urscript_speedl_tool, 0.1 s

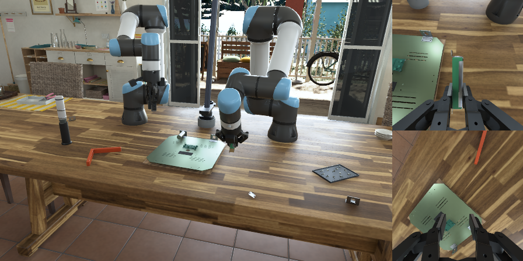R -188 359 1214, -1 99 -11, -41 9 91, 44. L 154 478 1086, 16 81 57, 97 -2 -24, 16. Camera 1338, 0 37 93, 100 -1 0

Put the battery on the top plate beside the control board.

speedl(in_tool([-0.150, -0.082, -0.012, 0.15, -0.09, 0.71]), a=5) # right
rq_move(123) # right
speedl(in_tool([0.022, -0.056, -0.007, -0.01, 0.35, -0.63]), a=5) # left
rq_move(233) # left
